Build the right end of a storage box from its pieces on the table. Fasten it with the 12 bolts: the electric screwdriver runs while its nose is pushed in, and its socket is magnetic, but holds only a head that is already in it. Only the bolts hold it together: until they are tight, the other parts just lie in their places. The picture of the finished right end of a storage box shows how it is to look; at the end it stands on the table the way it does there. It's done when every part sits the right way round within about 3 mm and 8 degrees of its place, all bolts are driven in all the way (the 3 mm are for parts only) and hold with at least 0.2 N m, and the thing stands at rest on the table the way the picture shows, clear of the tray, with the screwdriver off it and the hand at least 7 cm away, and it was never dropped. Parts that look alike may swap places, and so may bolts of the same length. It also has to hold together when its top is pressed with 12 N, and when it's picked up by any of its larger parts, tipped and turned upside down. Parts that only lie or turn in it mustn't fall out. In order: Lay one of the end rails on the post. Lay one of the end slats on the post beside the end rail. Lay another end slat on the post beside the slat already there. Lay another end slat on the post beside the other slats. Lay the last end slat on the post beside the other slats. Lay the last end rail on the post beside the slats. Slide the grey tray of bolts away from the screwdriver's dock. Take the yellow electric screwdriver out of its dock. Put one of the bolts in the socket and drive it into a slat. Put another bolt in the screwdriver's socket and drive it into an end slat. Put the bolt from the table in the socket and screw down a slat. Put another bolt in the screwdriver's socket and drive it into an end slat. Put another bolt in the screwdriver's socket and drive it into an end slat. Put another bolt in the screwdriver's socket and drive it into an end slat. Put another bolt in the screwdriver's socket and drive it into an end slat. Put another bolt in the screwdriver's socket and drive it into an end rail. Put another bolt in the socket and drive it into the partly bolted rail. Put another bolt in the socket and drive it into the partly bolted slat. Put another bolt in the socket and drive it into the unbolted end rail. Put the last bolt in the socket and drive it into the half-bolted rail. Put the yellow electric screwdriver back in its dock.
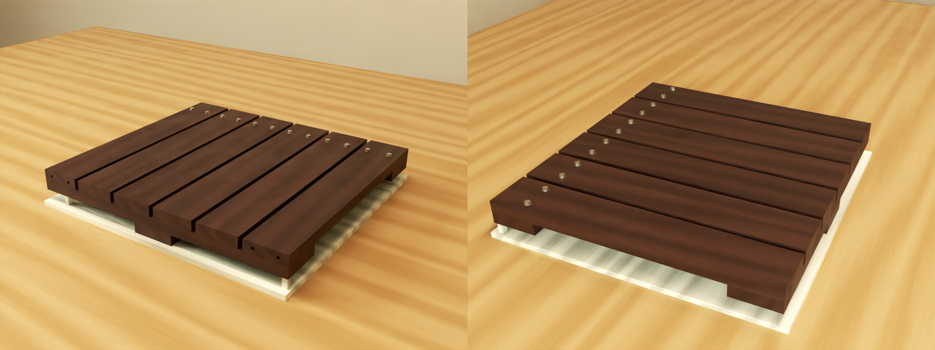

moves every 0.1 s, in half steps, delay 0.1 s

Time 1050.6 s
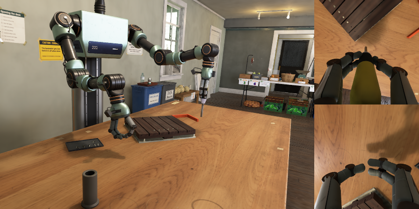C513 R472585468523596485411527536005t500488629i512510630m488510630e401534537 L568545546495600498535504593023t500520645i512482646m488479646e509502599

hold
hold
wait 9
R496498502500498500500
R493496503498486503500
R489494505493468507500
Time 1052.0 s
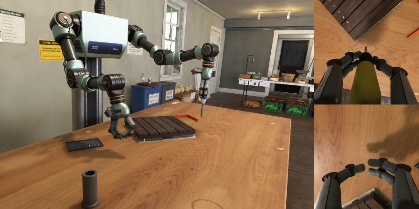C513 R471585468523596486409526532005t500488629i512510630m488510630e401534536 L568545546496600498535504593023t500520645i512482646m488479646e509502599

R484492509487440513500
R478492512483420518500
R473492511482408519500
R470492513481400521500
R471492512481398521500
